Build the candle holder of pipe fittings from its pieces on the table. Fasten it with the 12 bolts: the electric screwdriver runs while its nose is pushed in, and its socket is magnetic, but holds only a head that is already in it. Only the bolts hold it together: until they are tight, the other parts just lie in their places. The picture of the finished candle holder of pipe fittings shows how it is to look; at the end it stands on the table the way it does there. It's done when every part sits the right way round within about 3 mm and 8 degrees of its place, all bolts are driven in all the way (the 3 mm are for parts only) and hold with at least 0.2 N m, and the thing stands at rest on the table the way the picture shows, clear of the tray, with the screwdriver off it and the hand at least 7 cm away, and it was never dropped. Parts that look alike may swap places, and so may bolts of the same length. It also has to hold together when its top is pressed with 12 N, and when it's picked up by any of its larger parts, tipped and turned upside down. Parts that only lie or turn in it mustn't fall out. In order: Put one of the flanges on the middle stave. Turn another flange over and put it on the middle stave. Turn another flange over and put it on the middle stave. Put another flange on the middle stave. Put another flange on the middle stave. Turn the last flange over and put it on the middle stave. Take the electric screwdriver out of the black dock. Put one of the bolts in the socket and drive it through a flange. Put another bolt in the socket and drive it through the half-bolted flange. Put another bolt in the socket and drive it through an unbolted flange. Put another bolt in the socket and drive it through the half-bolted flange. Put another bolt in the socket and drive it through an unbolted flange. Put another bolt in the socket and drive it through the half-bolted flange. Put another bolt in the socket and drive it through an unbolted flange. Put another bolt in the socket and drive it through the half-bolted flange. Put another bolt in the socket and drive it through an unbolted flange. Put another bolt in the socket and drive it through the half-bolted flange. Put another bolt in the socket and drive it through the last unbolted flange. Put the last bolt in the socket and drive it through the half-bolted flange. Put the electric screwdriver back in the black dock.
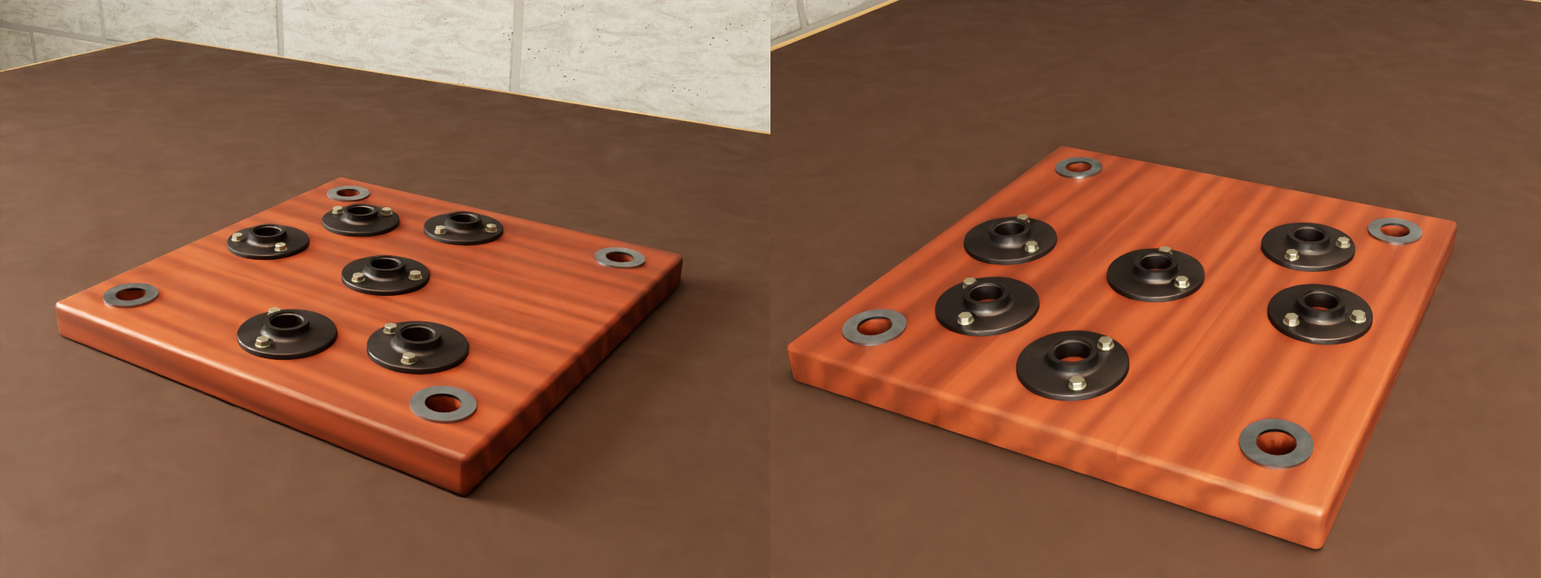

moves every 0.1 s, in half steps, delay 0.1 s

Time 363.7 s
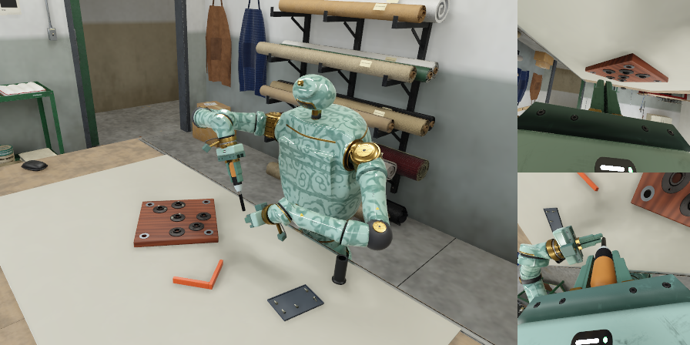C525 R486657568525592469442540571031e446621649 L496687556445555563423495437002e595663498

hold
hold
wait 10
R504502500
R509506499
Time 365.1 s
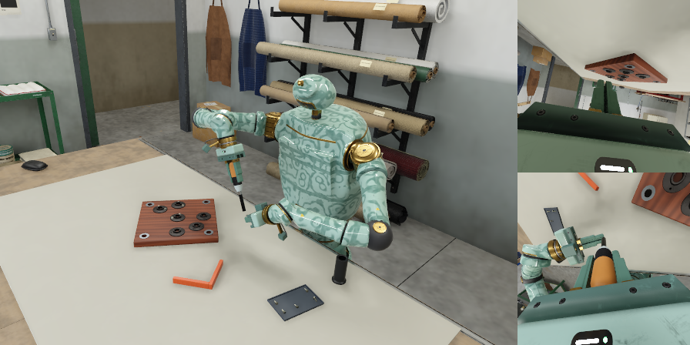C525 R486657568525592469442540571031e446622649 L496687557444555563423496436002e595663498

R512508500
R510506501e500512493
R507506500 L501498502
R503504498
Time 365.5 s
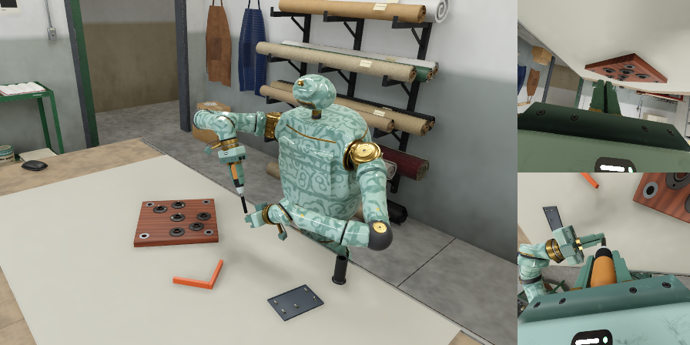C525 R487659568525592469442540571031e445623648 L496687557444555563423496436002e595663498

R503504498
R502504499
R502502499
R502502499
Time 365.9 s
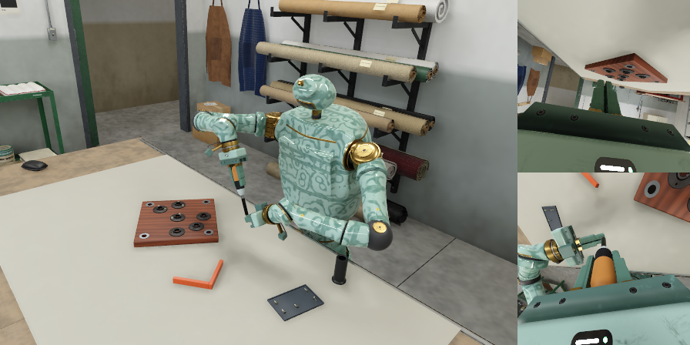C525 R488661567525592469442540571031e446624648 L496687557445555563423496436002e595663498

R504504500
R504506500
R504506500
R503506498
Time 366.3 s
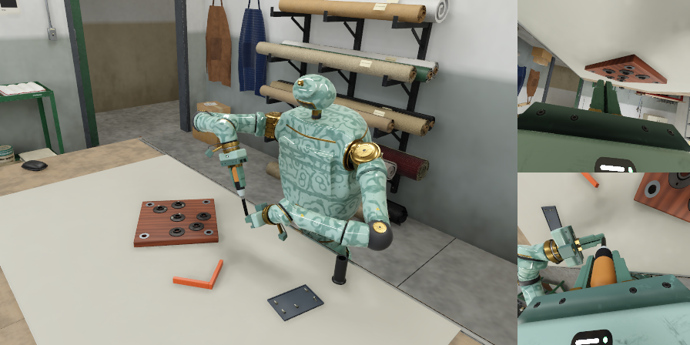C525 R488661567525592469442540571031e446625648 L496688557445555562423496436002e595663498

R505508497
R504508495
R503508498
R502504499
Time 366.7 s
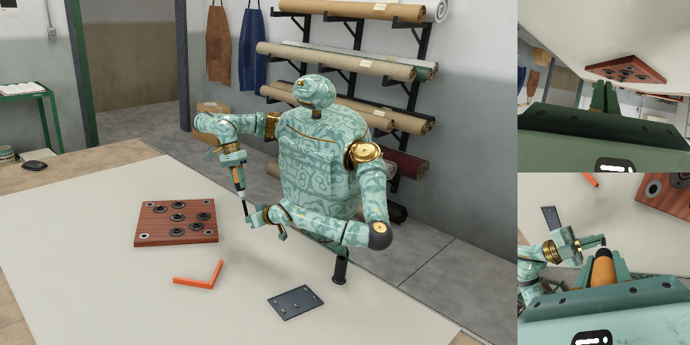C525 R489662567525592469442540571031e446625647 L496688556445556562423496436002e595663498

R501498502
R499492503
hold
hold
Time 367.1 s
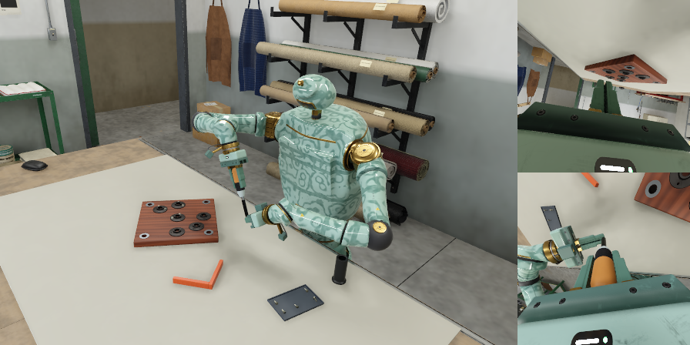C525 R488662567525592469442540571031e446625647 L496688557445555563423495436002e595663498

hold
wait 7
L499498503500500500515
R501498502 L499498503500500500512
R501496502
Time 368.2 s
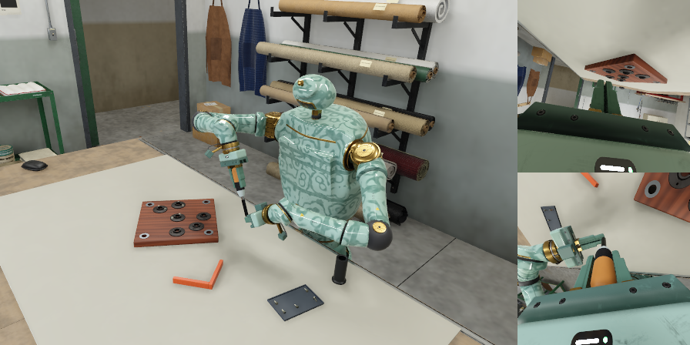C525 R488662567525592469442540571031e446625647 L496687557445555563423496436014e595663498

hold
L502500499
R500496500
hold
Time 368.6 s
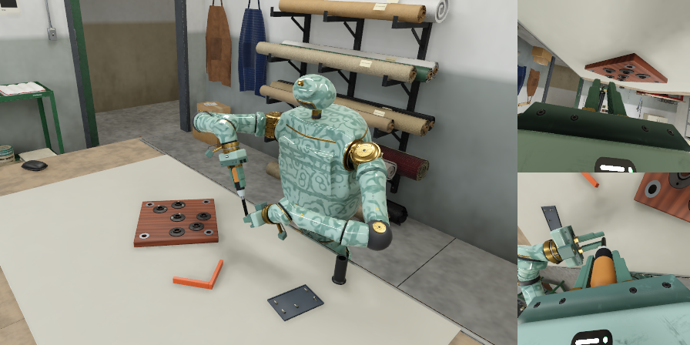C525 R488661567525592469442540571031e445625648 L496687557445555563423496436014e595663498

R496484505
R491468512
R476472526505498504500 L506502490490508506500
R460490542509500508500 L513506474476518514500
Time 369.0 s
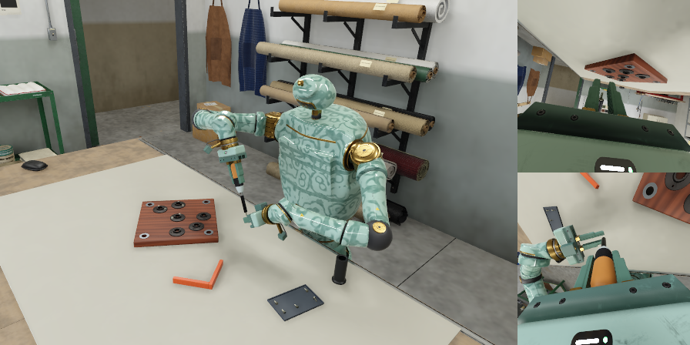C525 R485657570524592470441538571031e445622650 L496688556445556562422492438014e595663498

R446510554514500513500 L521510453457532522500
R437526562518500515500 L530514436444546530500
R433532567519500517500 L537514428437558534500
R431534568519500517500 L542512425432564535500
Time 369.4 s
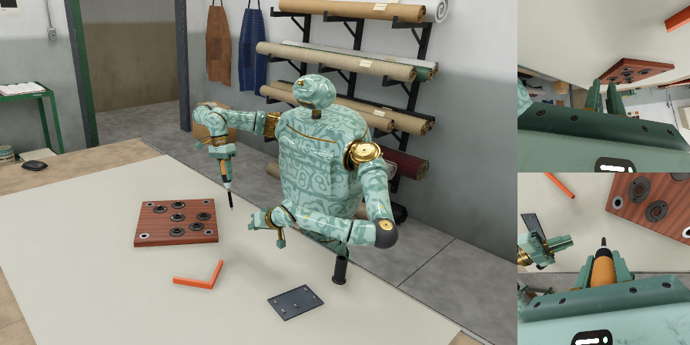C525 R471662583514597481438523575031e445620660 L503691543451568555413456477014e600659496

R430534566519500517500 L545514423433570532500
R432534565519500517500 L545516423435574528500
R444532555518500515500 L543518419438578525500
R459528545514500513500 L541518416439582522500
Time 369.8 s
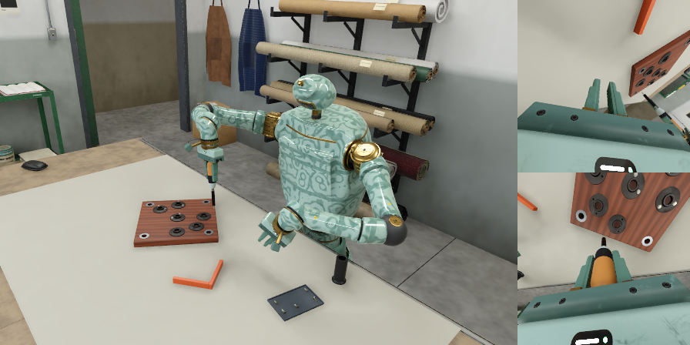C525 R457669597502600495436505577031e445622669 L513695526461582543434443548014e605655495

R477524527509500508500 L541514416444584519500
R491522512 L540512417448586514500
R499518503 L540512417450588510500
R503512501501500502500 L540512417453592507500
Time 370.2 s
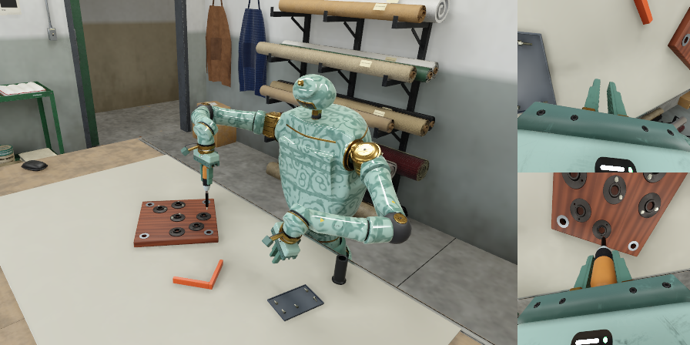C525 R454674600499600499436500577031e445623671 L521698509473591531481463591014e606654495

R503506501 L541510416457594502500
L541508416460594498500
L541510419465594495500
L537510421469592490500
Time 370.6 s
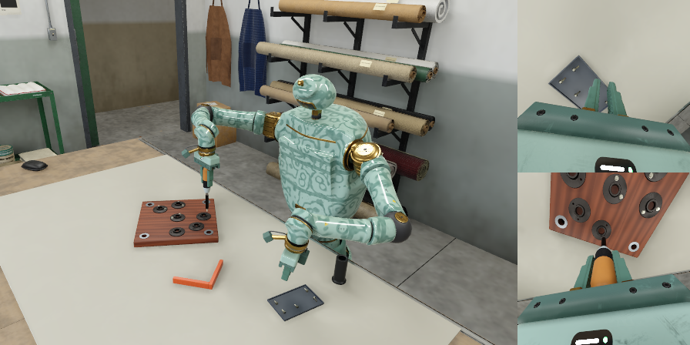C525 R454675600498600499436499577031e445624670 L531700488490599514557494582014e606653494

L528520440476574491500
L517534465484552493500
L511538482490532494500
L504532495494516497500
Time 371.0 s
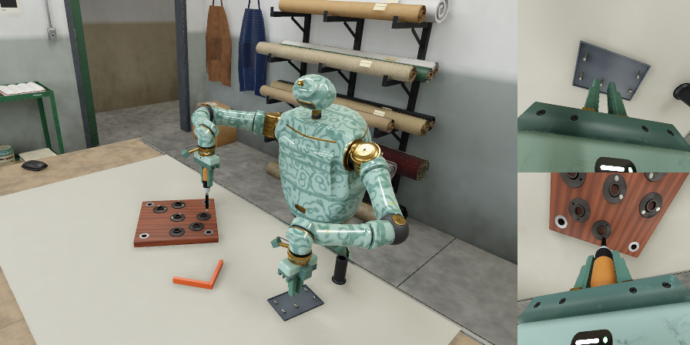C525 R454675600498600499436499577031e445624670 L535707478500600504586498550014e605656495

L503522501497508499500
L501514502497504499500
L501508502
L501502502500500500500
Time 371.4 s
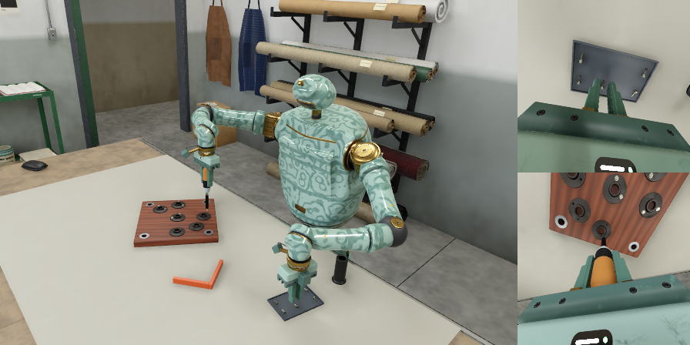C525 R454675600498600499436499577031e445624670 L535710478501600502588499547014e605658496

hold
hold
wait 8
R503502501
R505504501
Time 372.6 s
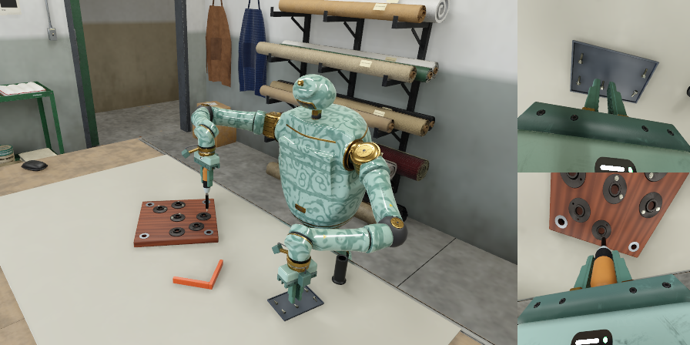C525 R454675600498600499436499577031e445624670 L535711478501600502588498547014e605658496

R504504502
R503504501
R503504501
R503504501
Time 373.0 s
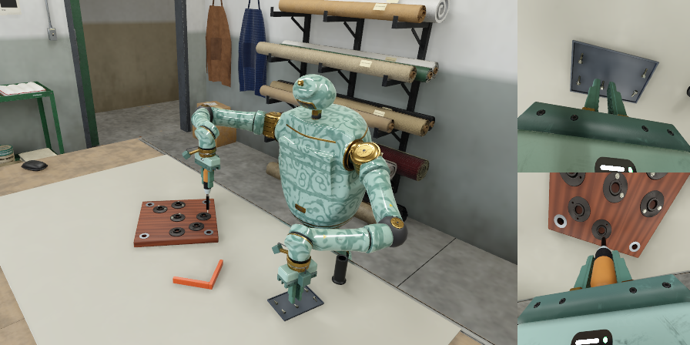C525 R455677600498600499436499577031e445625670 L535711478501600502588498547014e605658496

R501506502
R501506502
R501506502
R501508502
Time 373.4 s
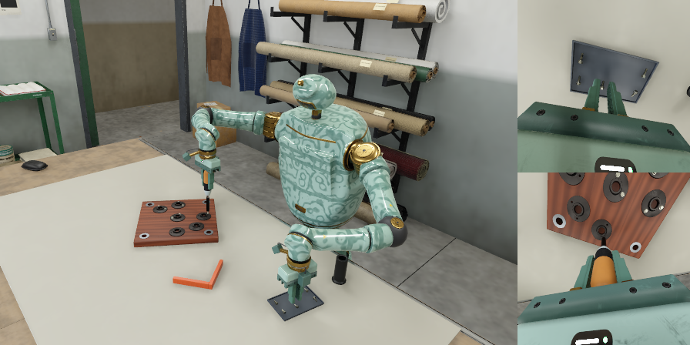C525 R455679600498600499436499577031e445626670 L535711478501600502588498547014e605658496

R501506502
R501506502
R501504502
R503502501
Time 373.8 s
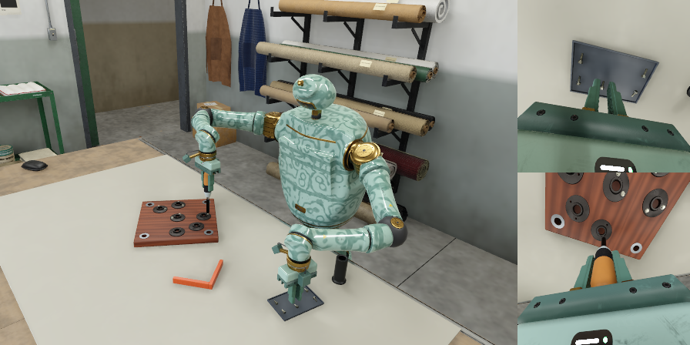C525 R455681600498600499436499577031e445627671 L535711478501600502588498547014e605658496

R501498502
hold
hold
hold
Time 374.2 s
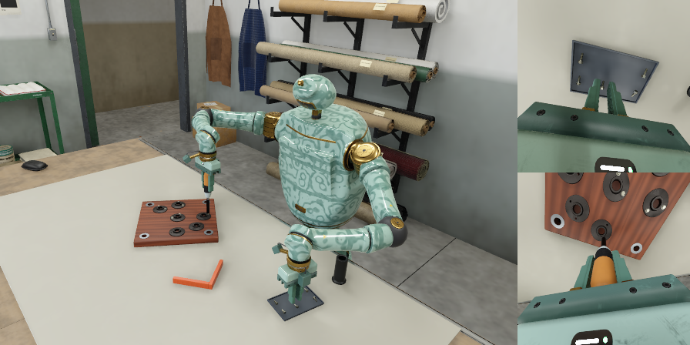C525 R455681600498600499436499577031e445627671 L535711478501600502588498547014e605658496

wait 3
R501500502
R501504502
R501508502
R501508502
hold
R501506502
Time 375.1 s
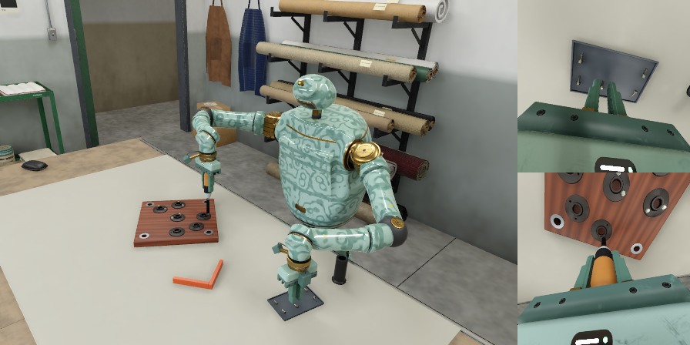C525 R455681600498600499436499577031e445628671 L535711478501600502588499547014e605658496

R501508502
hold
hold
hold
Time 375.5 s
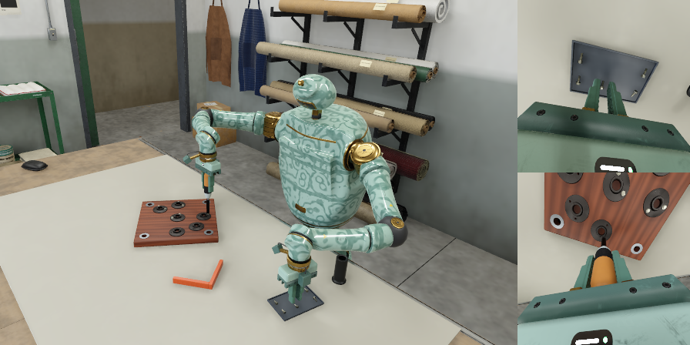C525 R455682600498600499436499577031e445628671 L535711478501600502588498547014e605658496

hold
hold
R501506502e499494498
R501508502
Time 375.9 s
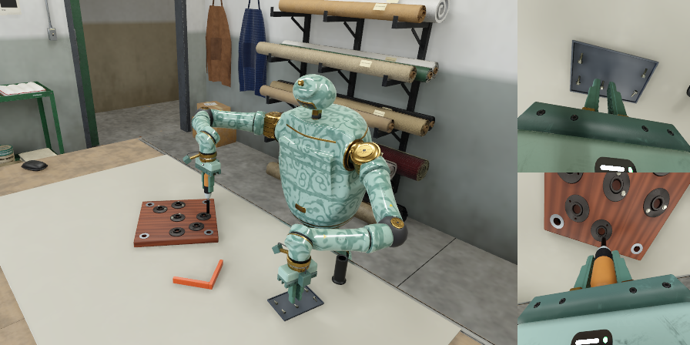C525 R455682600498600499436499577031e445628671 L535711478501600502588498547014e605658496

hold
R501506502
R501508502
hold
